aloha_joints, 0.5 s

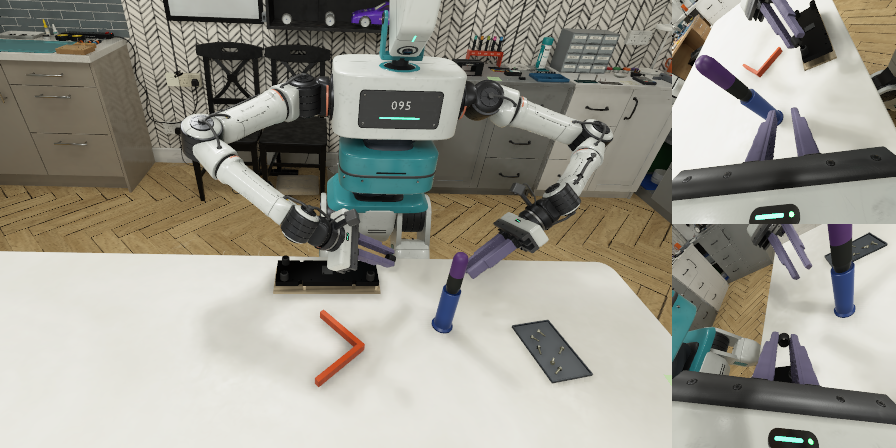R joints 85 47 -106 100 -36 51 -49, 384 -34 110, -27 78 -56, 86 -7 -51, 19. L joints 32 74 -50 119 110 -39 103, 418 156 105, 27 -77 -58, -93 -6 -36, 25. Torso joints 315. Base. Camera 1098 -203 718, -81 5 -58, 3 100 4
[0.557, 1.300, -0.867, 2.084, 1.921, -0.675, 1.799, 0.19, 1.484, 0.821, -1.849, 1.740, -0.627, 0.890, -0.854, 0.15, 0.315, 0.000, 0.000, 0.000]

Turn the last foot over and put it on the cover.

[0.920, 1.090, -0.932, 1.842, 1.573, -1.285, 1.752, 0.13, 1.983, 0.649, -2.244, 2.000, -0.860, 0.711, 0.075, 0.00, 0.310, 0.000, 0.000, 0.000]
